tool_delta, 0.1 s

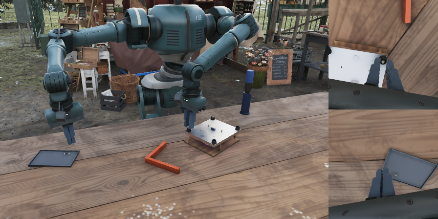R -313 470 799, 6 100 6, -86 8 -50, 2. L 98 476 931, -1 100 1, -65 -1 76, 14. Base. Camera 557, 0 41 91, 100 0 0

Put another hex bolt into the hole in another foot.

R508464497508499516498 L499499478498503497500 B500500500
